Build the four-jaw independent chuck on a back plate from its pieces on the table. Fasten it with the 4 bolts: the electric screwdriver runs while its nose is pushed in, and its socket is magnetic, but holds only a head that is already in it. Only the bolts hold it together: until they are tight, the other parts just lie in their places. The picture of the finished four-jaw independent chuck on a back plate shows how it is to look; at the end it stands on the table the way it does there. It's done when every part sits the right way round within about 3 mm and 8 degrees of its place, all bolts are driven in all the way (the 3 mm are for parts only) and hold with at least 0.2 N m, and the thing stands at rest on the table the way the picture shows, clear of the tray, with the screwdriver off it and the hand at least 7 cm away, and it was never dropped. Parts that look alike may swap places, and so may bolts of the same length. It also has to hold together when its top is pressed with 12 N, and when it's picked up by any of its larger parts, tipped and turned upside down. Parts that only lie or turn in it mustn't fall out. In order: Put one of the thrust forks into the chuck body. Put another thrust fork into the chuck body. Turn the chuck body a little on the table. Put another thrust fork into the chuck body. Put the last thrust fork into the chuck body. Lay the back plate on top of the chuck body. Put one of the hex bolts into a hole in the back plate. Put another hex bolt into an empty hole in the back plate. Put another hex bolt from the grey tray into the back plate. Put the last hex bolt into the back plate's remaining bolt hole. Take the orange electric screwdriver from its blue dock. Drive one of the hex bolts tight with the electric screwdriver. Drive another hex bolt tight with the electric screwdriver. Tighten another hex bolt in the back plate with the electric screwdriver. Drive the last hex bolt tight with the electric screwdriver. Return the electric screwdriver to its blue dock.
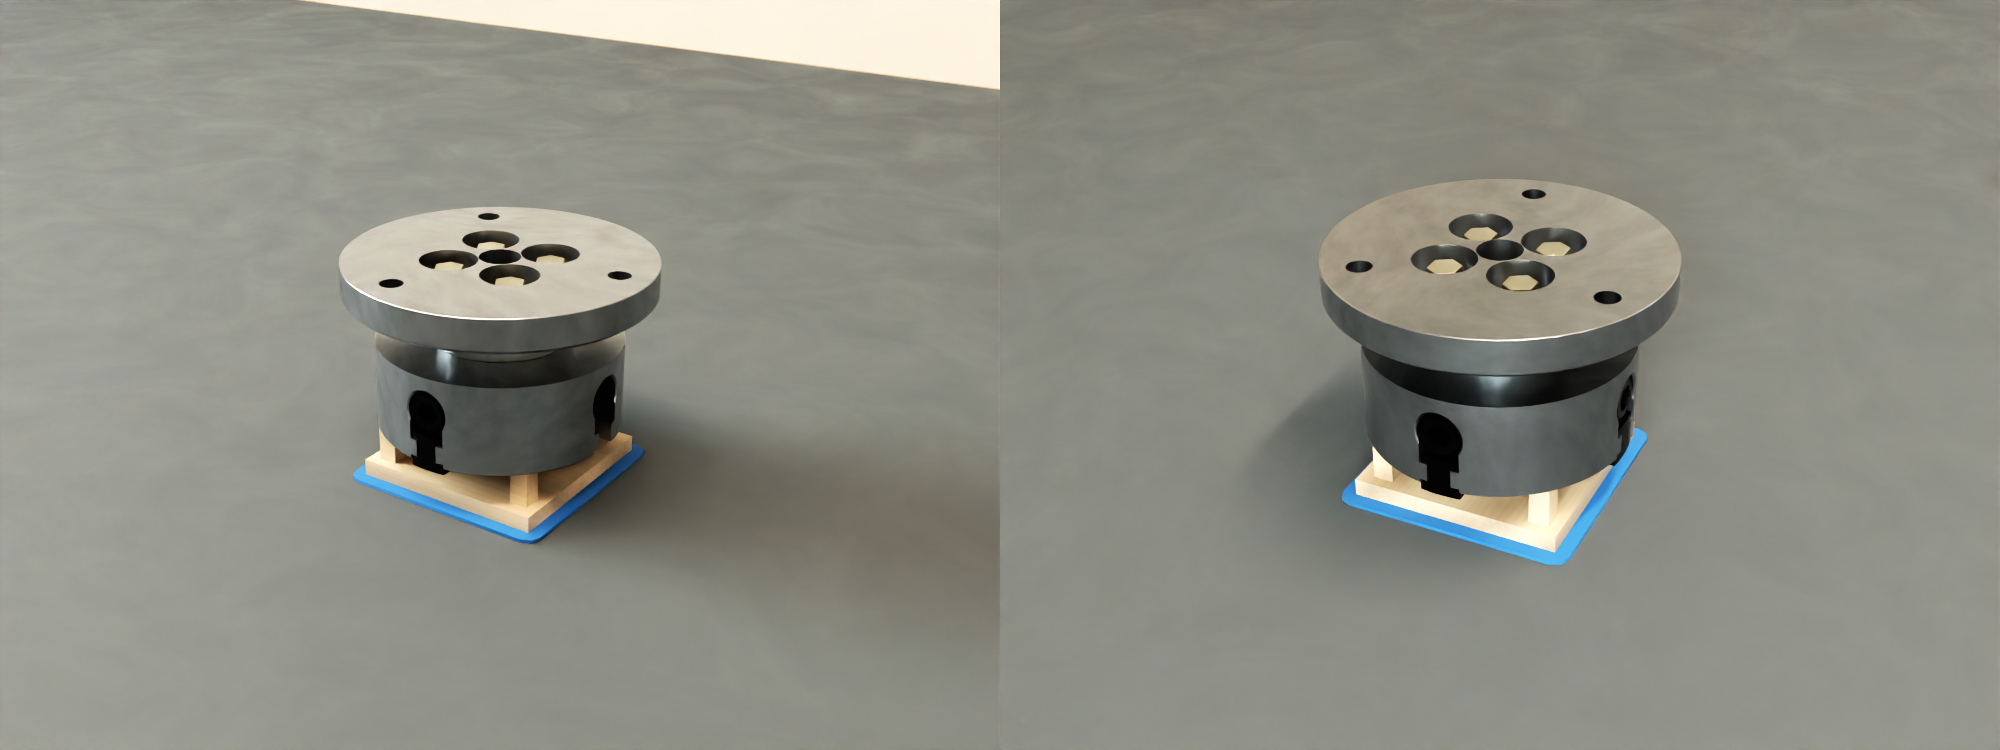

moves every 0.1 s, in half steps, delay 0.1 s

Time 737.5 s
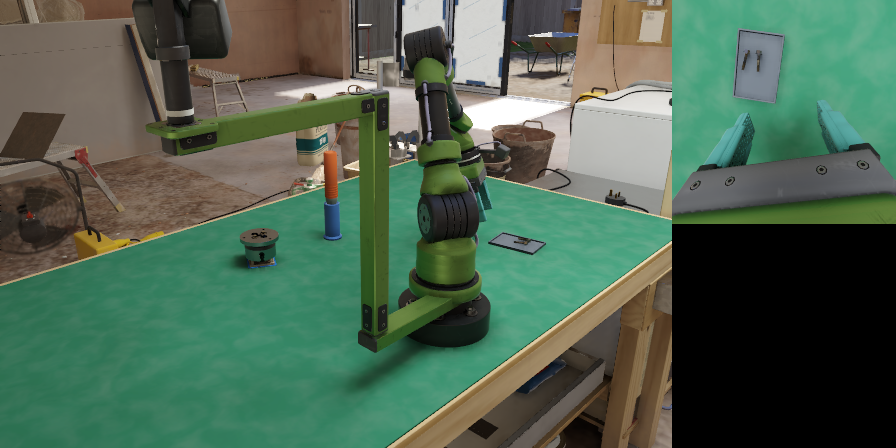C521 R589629584528595488460500408078e542527535

R595498487510526519500
R587506481511524517500
R575518480509520513500
R553532488507514510500e532522526
R530544494504508506500
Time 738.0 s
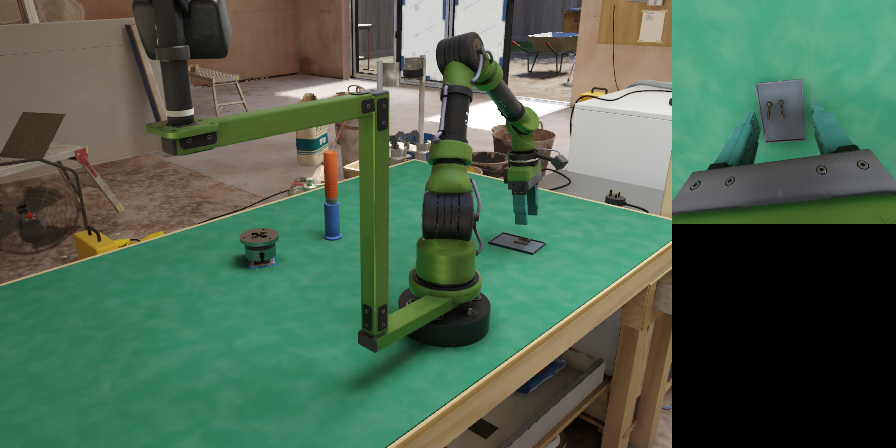C521 R612631580510599492441499419063e559531539

R514538497
R506524500
R502510500
R500502500
hold
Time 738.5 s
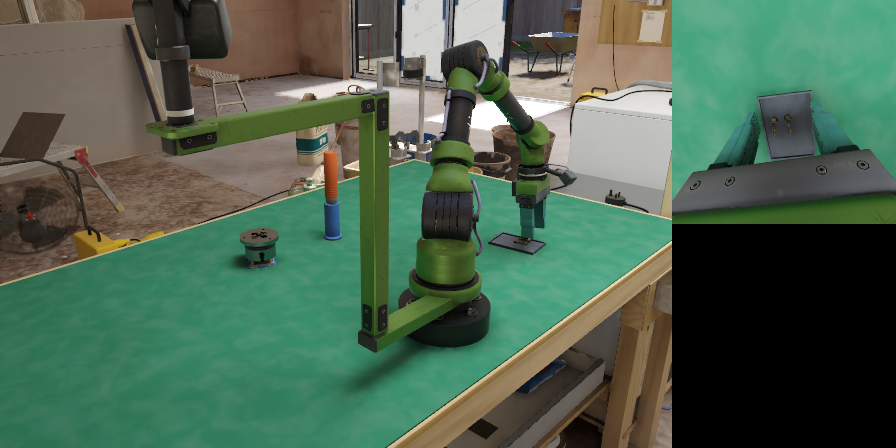C521 R615638580508599493439500421063e562535544

hold
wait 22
R500502498500500500481e494502504
R502508498500502500500
R504510498500502500460
R504510498500502500460
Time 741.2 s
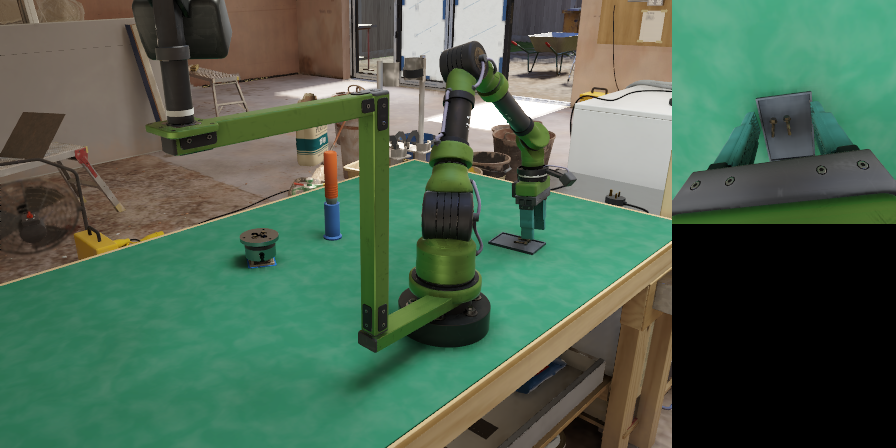C521 R615639579508599493438500421063e561536545

R504512496500502500460
R504514496500502500460
R502516496500502500469e499508510
R502520496500502500500
R502520498e495512514
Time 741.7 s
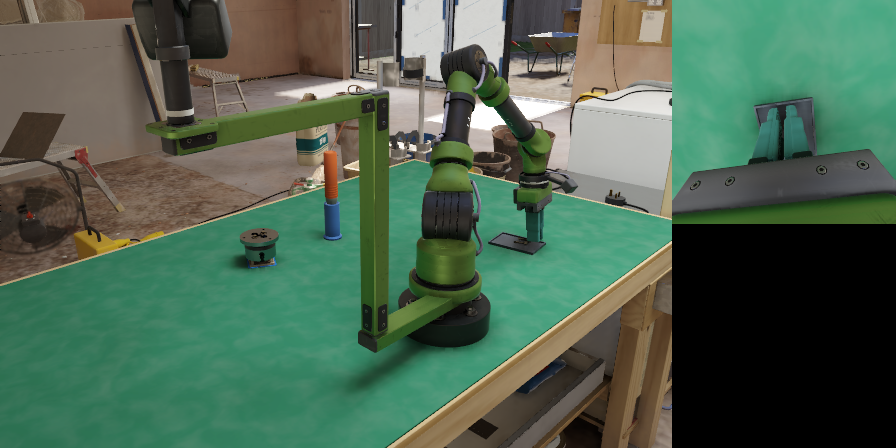C521 R616643578508599493437499422003e562537547

R500516500
R498510500500500500513
hold
R500502500
hold
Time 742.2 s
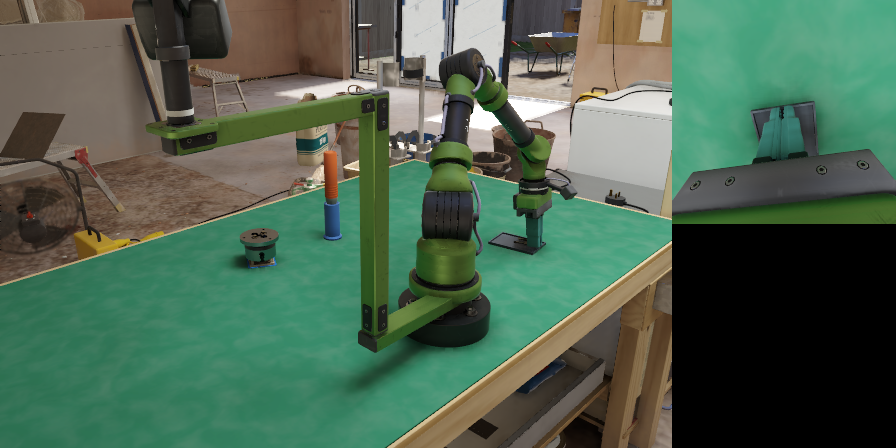C521 R616646578508599493437499423003e562539549

hold
hold
R498500502
R494500504
R490500507
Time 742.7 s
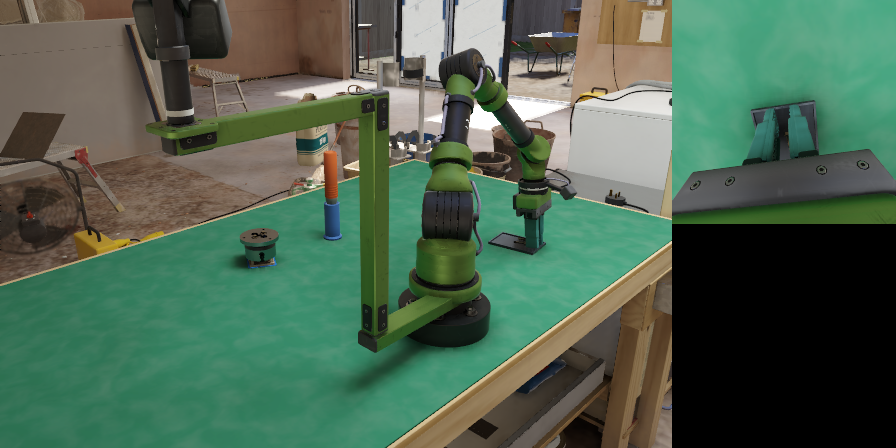C521 R616647578508599493437500423016e562539549

R489502507
R492504505
R496504504e492504507
hold
R498500502
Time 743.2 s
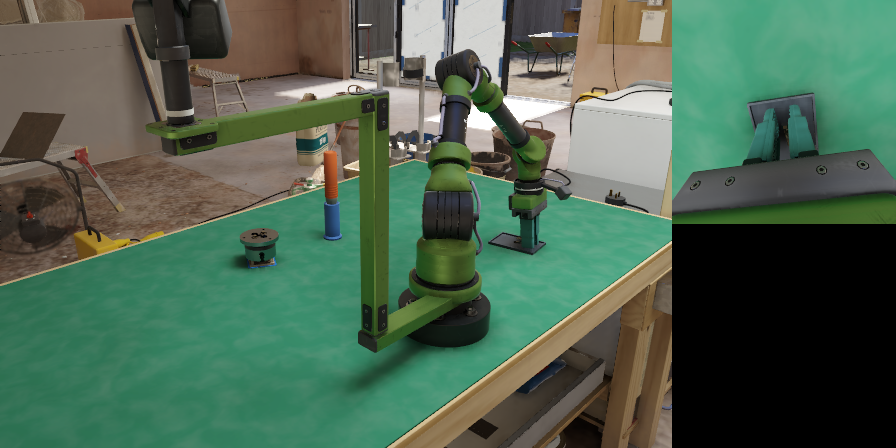C521 R614647580508599493437499423016e560540550

hold
R500500500500500500484
hold
hold
hold
hold
